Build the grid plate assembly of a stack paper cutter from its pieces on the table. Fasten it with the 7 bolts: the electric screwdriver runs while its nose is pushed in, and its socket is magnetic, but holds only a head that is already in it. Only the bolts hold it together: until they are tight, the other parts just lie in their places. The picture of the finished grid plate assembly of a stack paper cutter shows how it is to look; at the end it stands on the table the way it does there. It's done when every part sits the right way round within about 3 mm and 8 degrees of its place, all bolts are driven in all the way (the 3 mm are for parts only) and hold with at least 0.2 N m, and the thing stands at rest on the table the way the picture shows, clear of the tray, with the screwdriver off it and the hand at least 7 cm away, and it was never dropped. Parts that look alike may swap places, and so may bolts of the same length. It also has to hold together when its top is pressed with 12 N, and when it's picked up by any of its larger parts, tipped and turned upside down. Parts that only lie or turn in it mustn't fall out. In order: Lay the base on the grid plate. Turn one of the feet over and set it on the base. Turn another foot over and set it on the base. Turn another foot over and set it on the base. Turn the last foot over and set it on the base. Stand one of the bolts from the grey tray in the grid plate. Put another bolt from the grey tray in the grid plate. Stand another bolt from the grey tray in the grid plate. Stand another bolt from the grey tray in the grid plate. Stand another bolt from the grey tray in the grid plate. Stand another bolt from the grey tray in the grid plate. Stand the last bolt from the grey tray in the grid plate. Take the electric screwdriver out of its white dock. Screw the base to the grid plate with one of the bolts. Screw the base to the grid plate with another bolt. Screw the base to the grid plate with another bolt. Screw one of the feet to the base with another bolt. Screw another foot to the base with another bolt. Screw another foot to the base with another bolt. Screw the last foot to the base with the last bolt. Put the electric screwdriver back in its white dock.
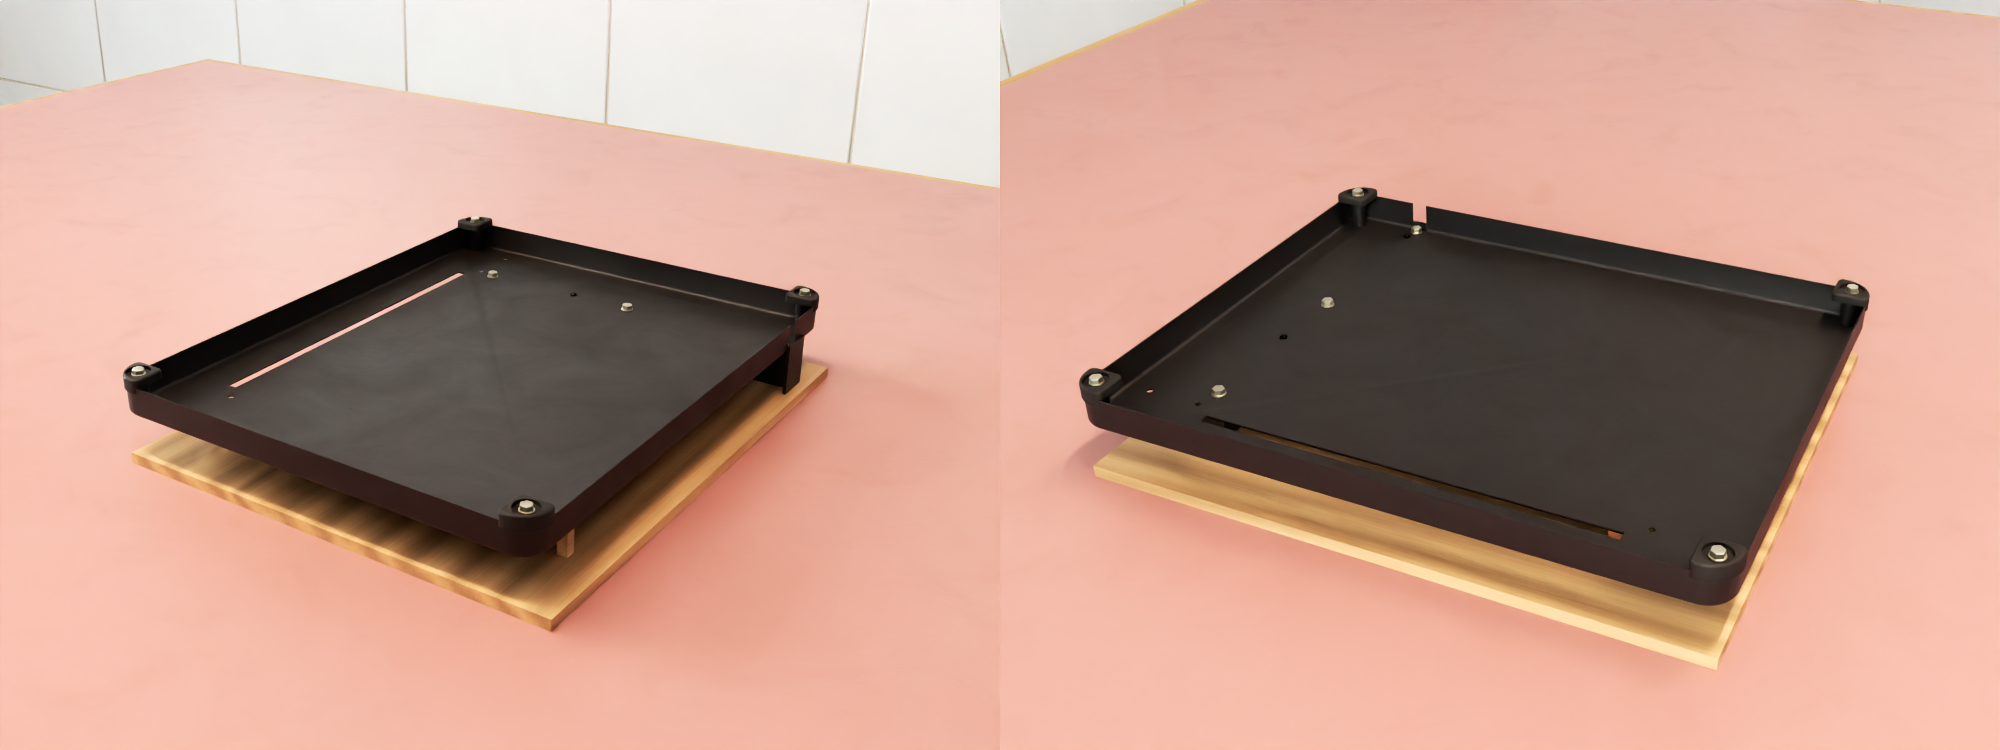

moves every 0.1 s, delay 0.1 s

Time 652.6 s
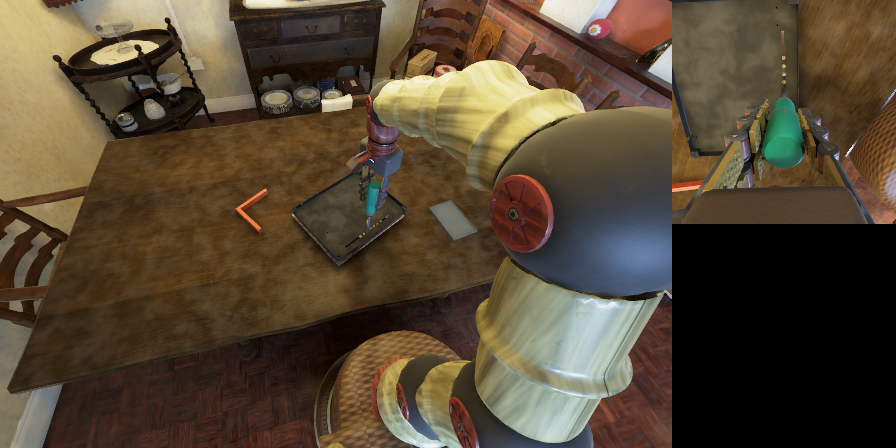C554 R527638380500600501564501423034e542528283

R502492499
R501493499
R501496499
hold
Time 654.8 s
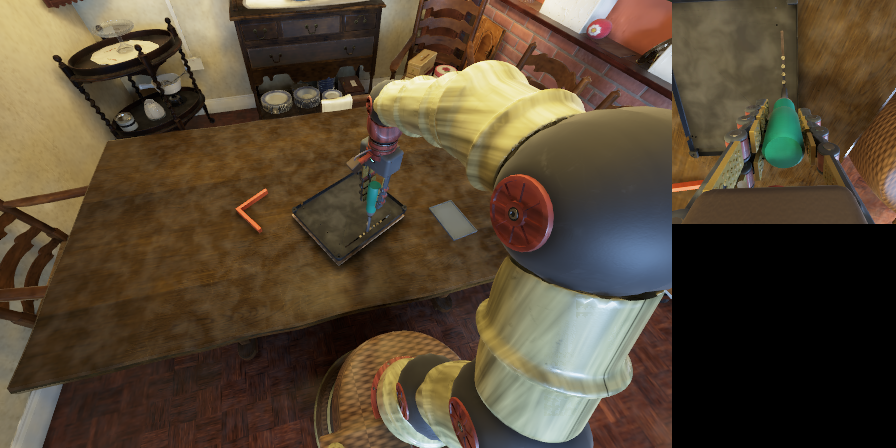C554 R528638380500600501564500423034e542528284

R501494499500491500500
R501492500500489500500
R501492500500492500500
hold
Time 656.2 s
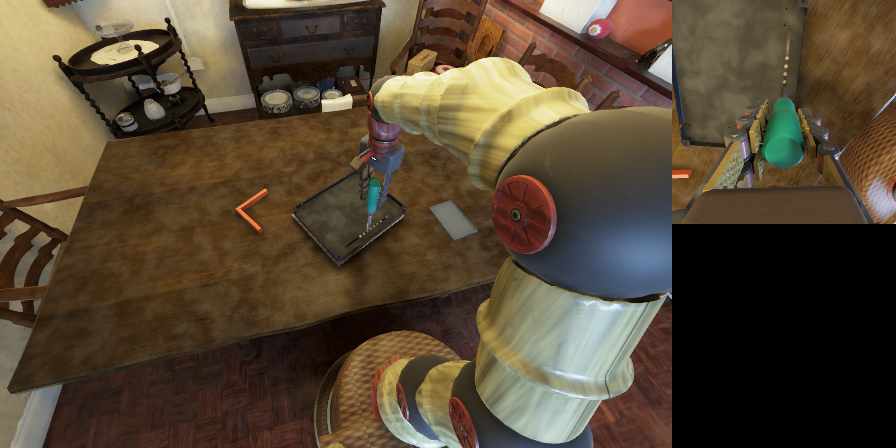C554 R528636380500600501574500432034e542528283

hold
R501500499
hold
hold
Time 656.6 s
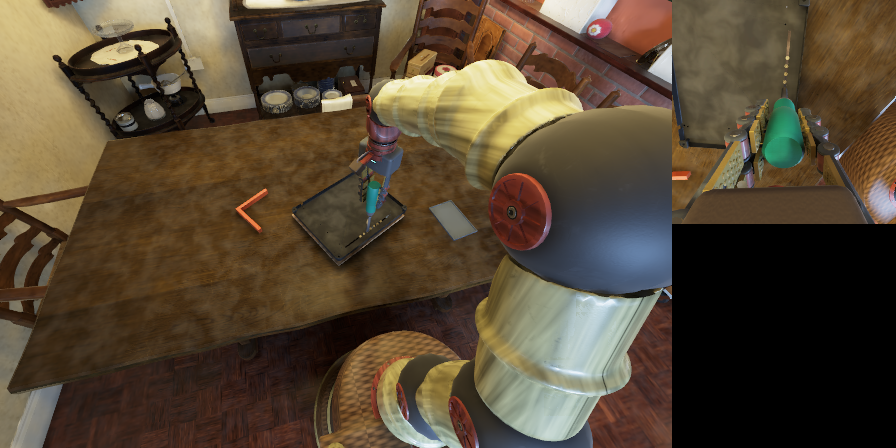C554 R527638380500600500574500432034e542528284

hold
hold
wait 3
R501498499500498500500
R501496499500494500500
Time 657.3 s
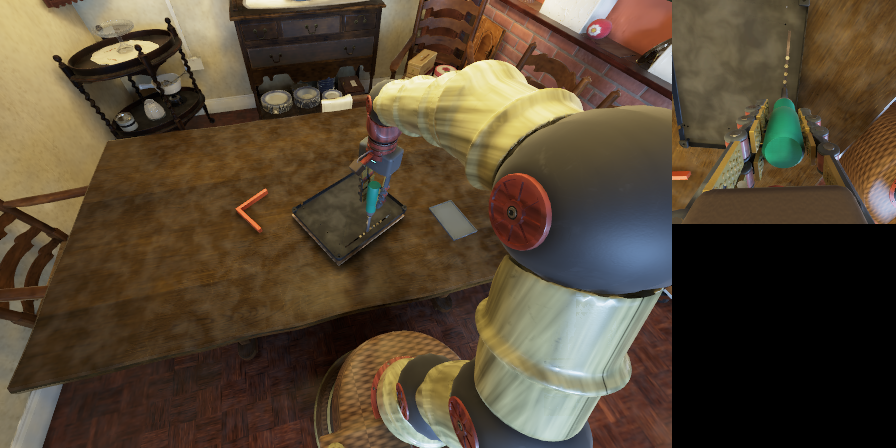C554 R527638380500600501574500432034e542528284

R501493499500490500500
R501492499500490500500
R501493499500494501500
R501496500
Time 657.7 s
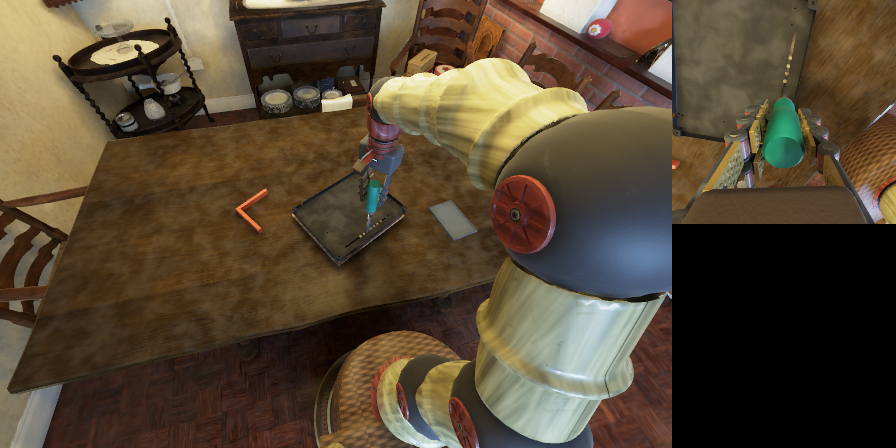C554 R527637380500600500581500442034e542528283

R501497500501499500500
hold
hold
hold
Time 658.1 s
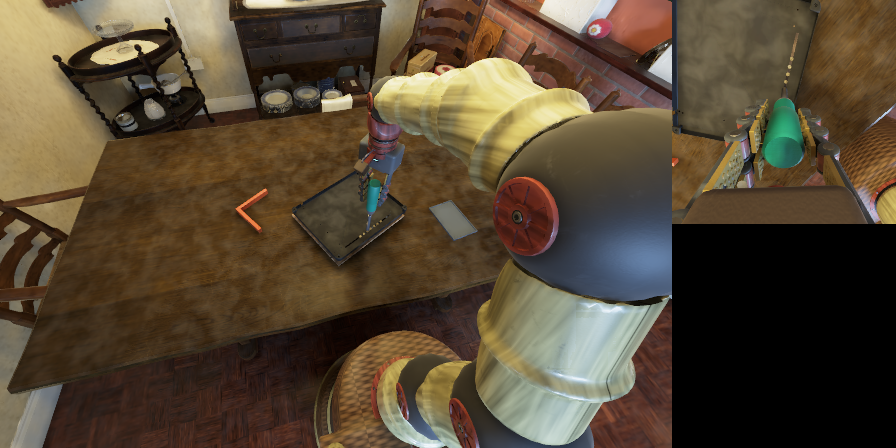C554 R527636380500600501582500443034e542528283

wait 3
R501500499
R501503499
R501505499
hold
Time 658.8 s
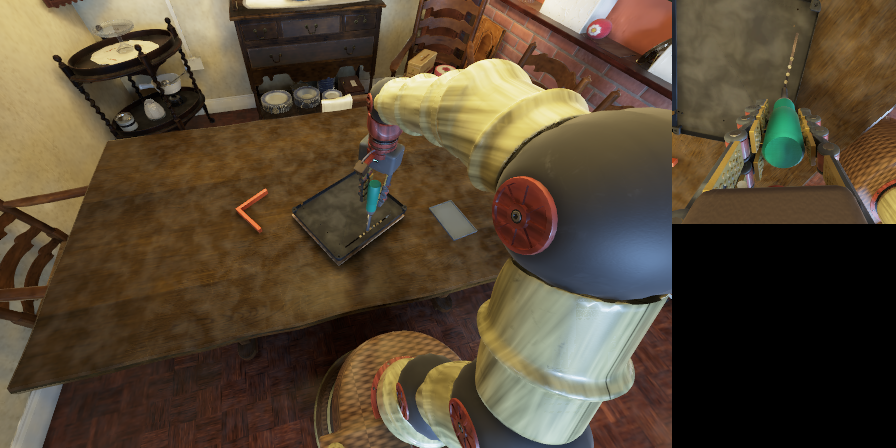C554 R527637380500600501582500443034e542528283

hold
hold
hold
hold
hold
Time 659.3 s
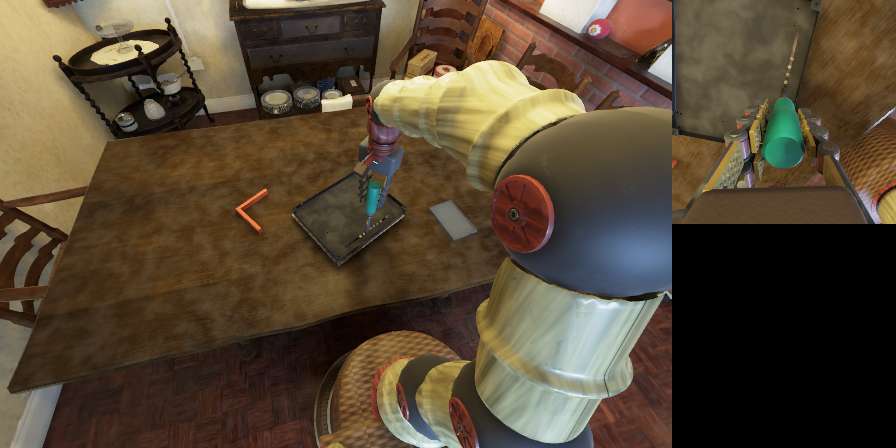C554 R527638380500600501582500443034e542528283

hold
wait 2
R501497499
R501493499
R501492499
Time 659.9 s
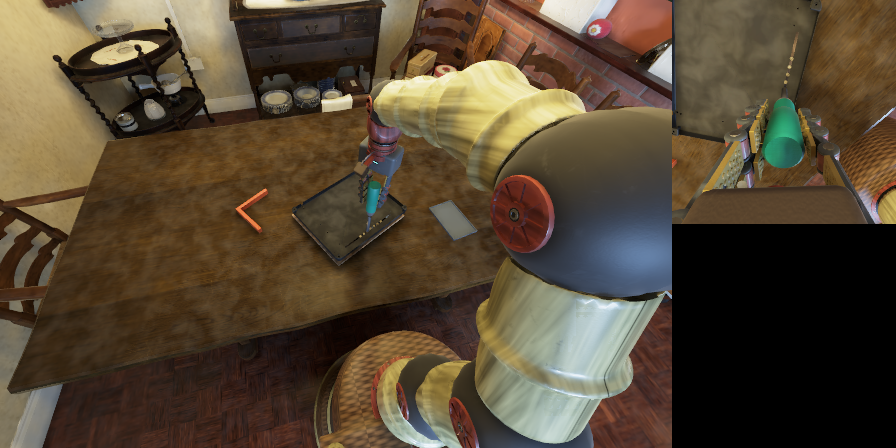C554 R527638380500600501582500443034e542528283

hold
hold
R500497500
hold
hold
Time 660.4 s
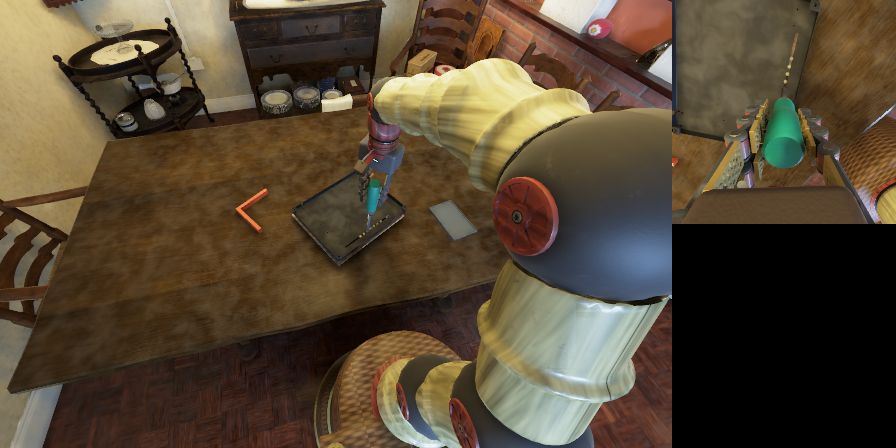C554 R527636380500600501582500443034e542528283

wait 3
R501499499
R502503499
R502505499
hold
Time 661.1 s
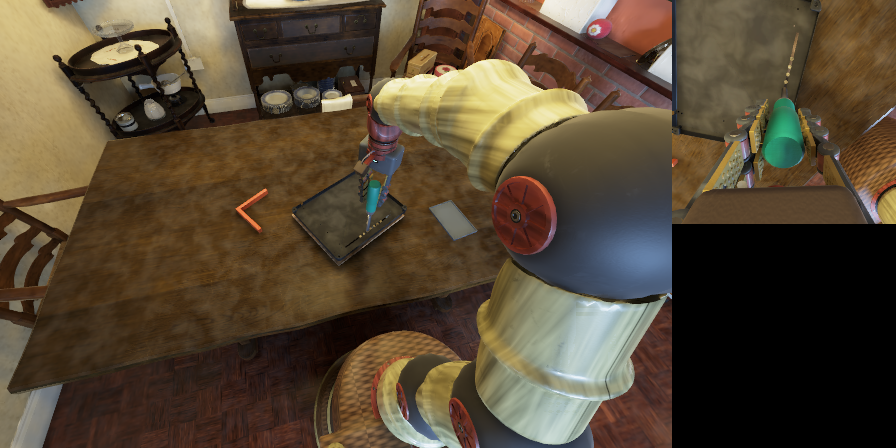C554 R528638380500600501582500443034e542528283

hold
hold
hold
hold
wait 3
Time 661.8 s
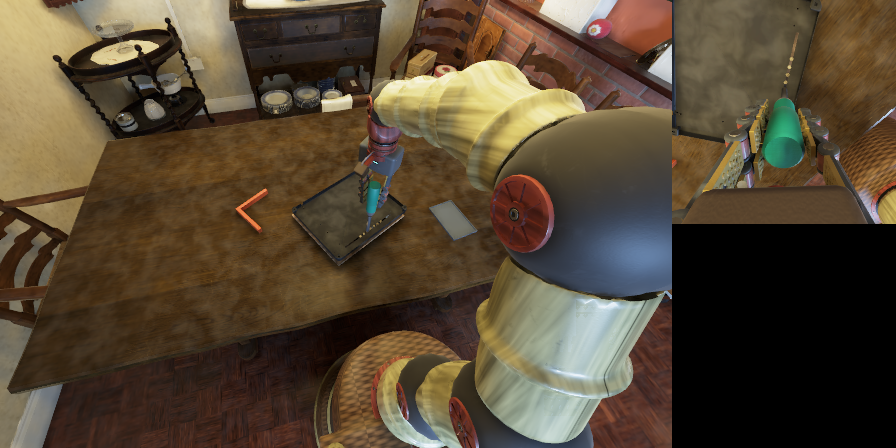C554 R528638380500600501582500443034e542528283

R501498499
R501495499
R501492499
R501492499
hold
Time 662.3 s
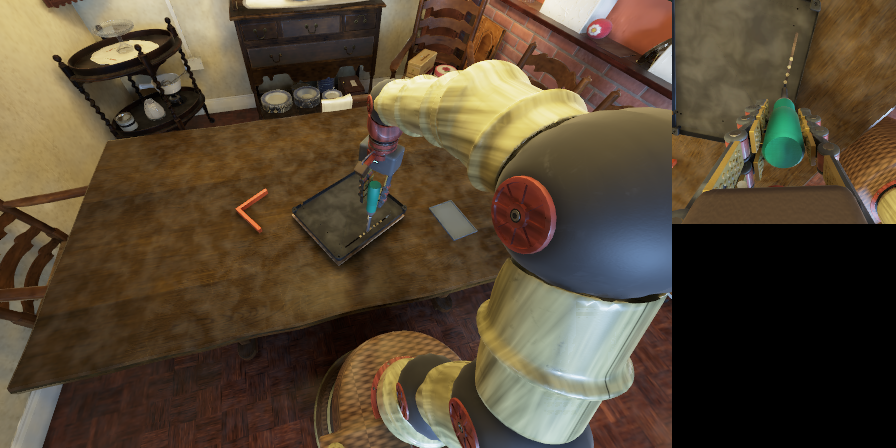C554 R528637380500600501582500443034e542528283

hold
hold
R500497500
hold
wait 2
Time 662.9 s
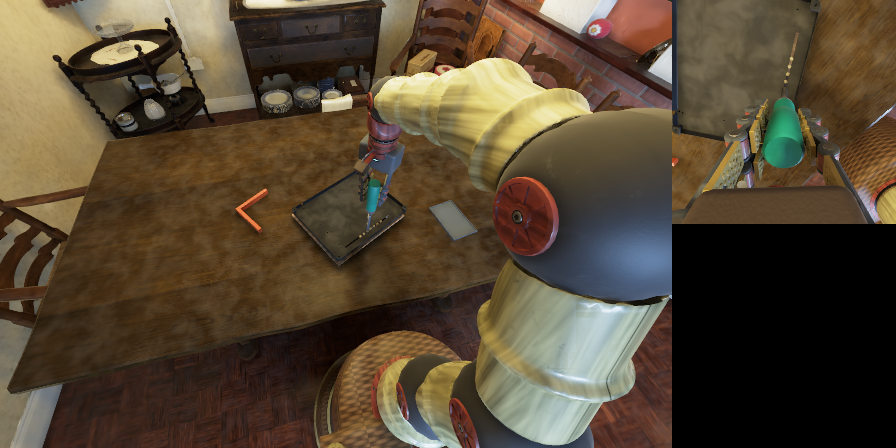C554 R527636380500600501582500443034e542528283

R501499499
R501502499
R501505499
hold
R501500499
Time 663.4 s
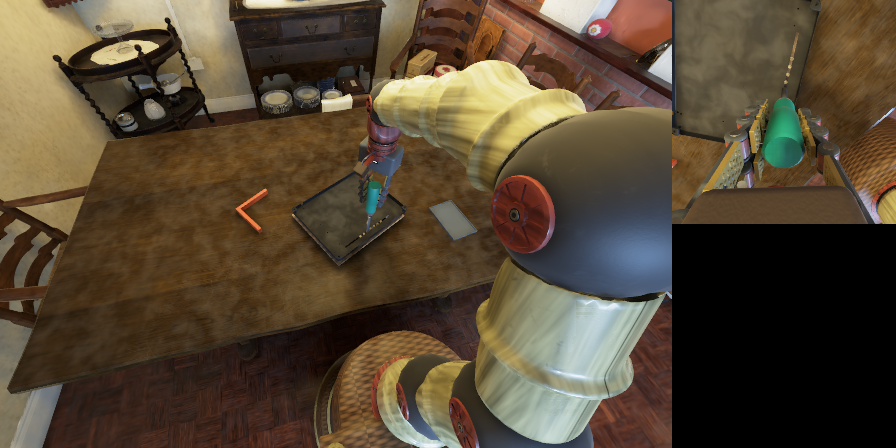C554 R527638380500600501582500443034e542528283

hold
hold
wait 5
R501498499
R501496499
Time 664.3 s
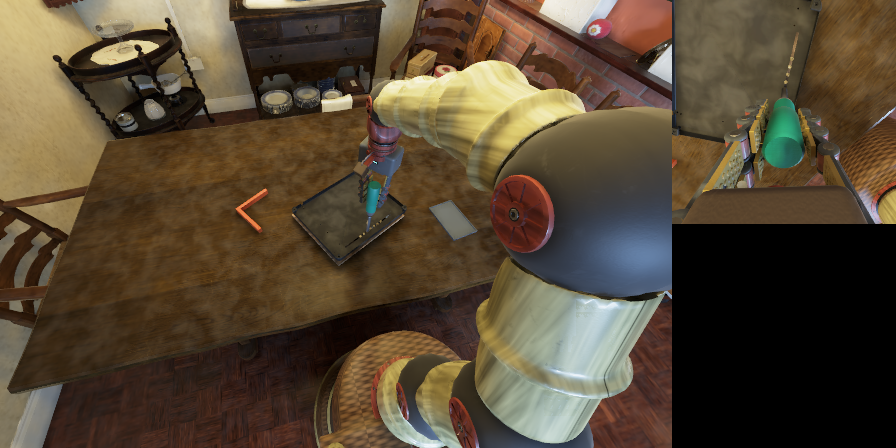C554 R527638380500600501582500443034e542528283

R501493499
R502489500
R503486500
R503484501
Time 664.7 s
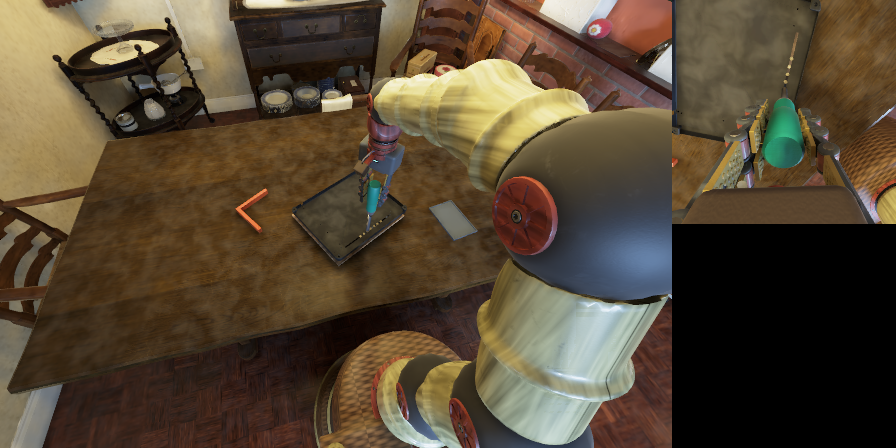C554 R528636380500600501582500443034e542528283

R503485503
R503488503
hold
hold
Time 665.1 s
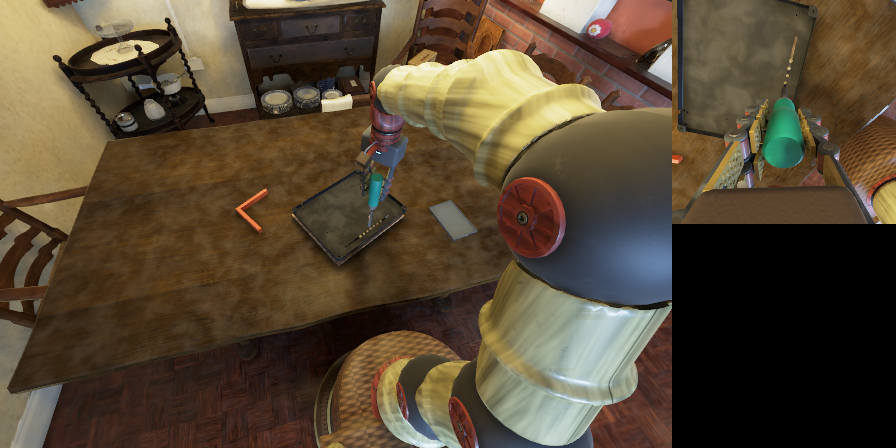C554 R528631381500600501582500443034e543527282

hold
R501497499
hold
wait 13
R500502498
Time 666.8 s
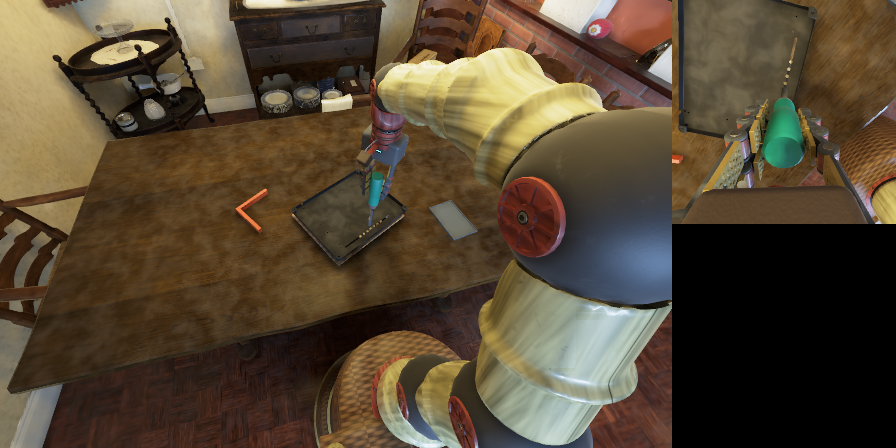C554 R529631381500600501582500443034e543527282

R499509496
R497514494
R498510495
hold
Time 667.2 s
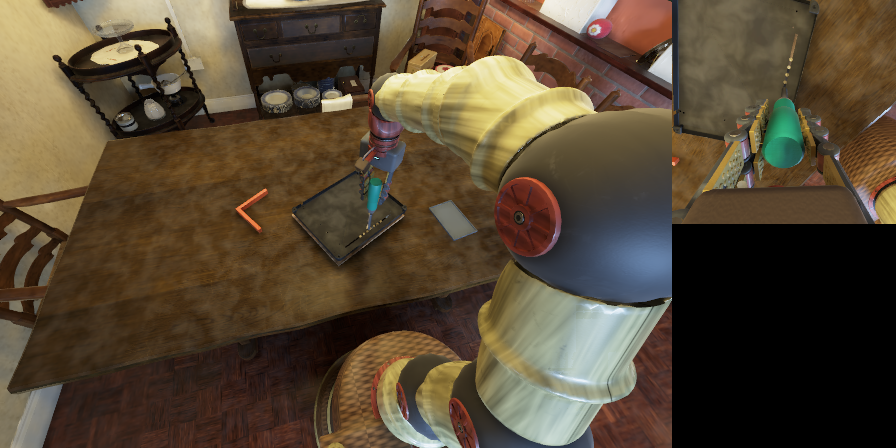C554 R528636380500600501582500443034e543528282

R501498500
hold
hold
hold
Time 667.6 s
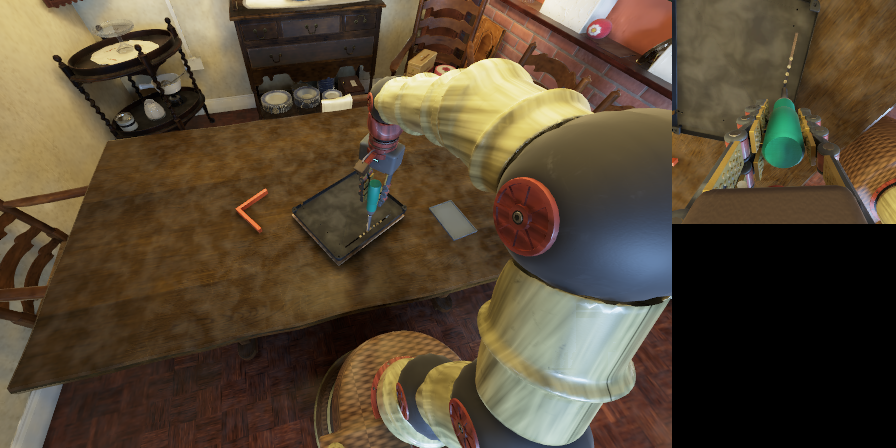C554 R528636380500600501582500443034e542528283

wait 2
R501498499
R501501498
R500504498
R500504498
hold
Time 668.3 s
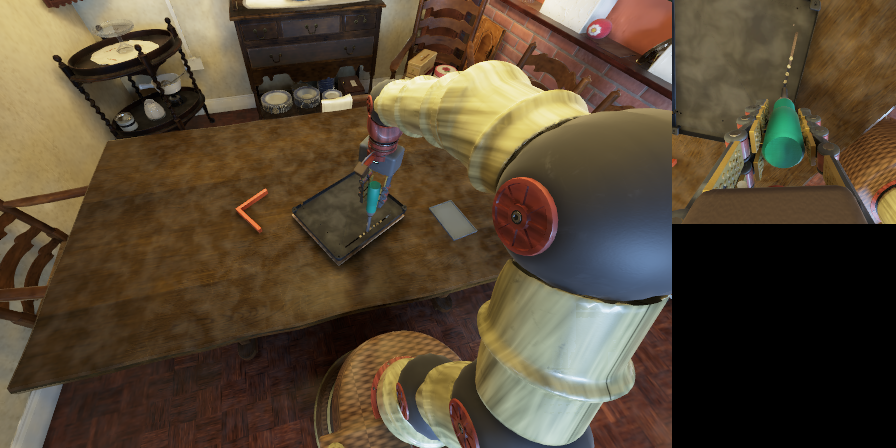C554 R527638380500600501582500443034e542528283

R501499499
hold
hold
hold
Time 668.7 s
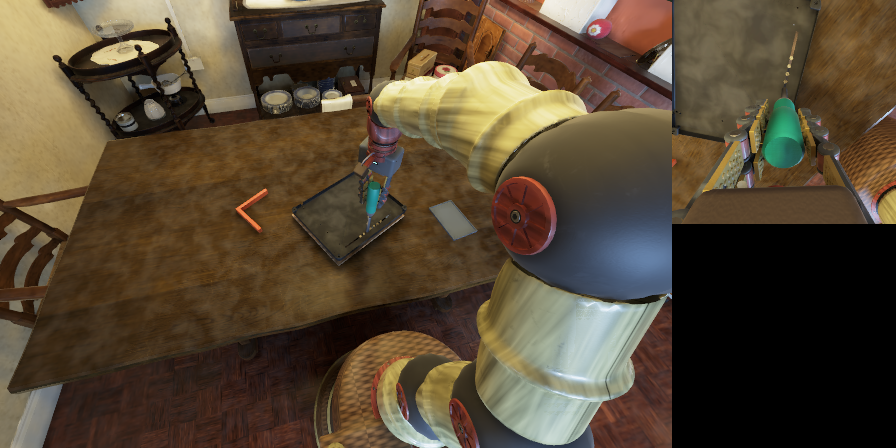C554 R527638380500600501582500443034e542528283

hold
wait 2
R501498499500498500500
R501495499500493500500
R501493500500489500500
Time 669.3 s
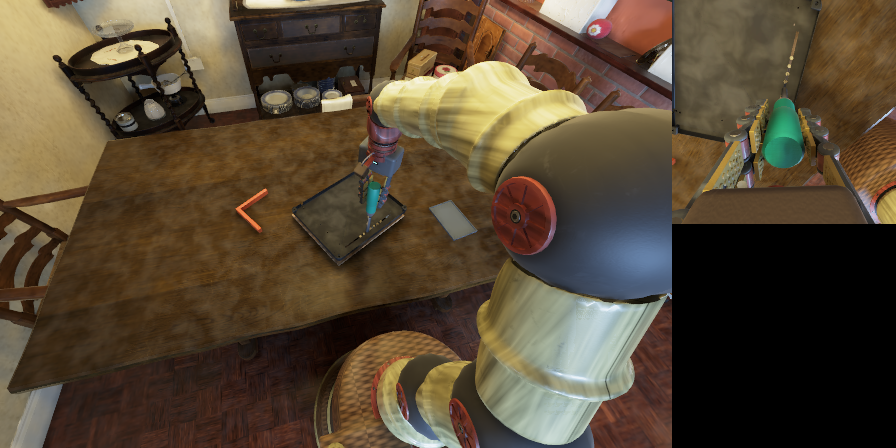C554 R527638380500600501583500445034e542528283

R501492500500490500500e500496504
hold
hold
hold
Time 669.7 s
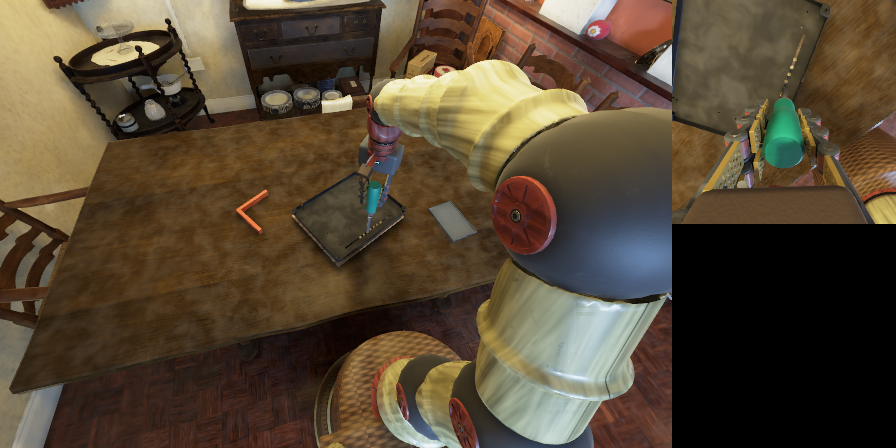C554 R527638380500600501589500454034e542528283

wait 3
R501497499
hold
R501498499
R500501499
R500504499
